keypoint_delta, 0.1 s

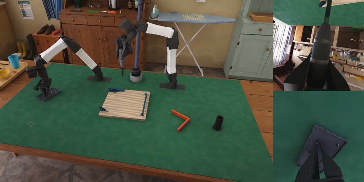R -652 893 1206, -1 100 -2, -99 -2 -10, 11. L -105 589 1190, -51 47 -72, 81 0 -58, 35. Camera 916, 0 58 82, 100 0 0

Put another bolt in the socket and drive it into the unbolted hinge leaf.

R499508499504500503504501503 L500500500492500506508500494
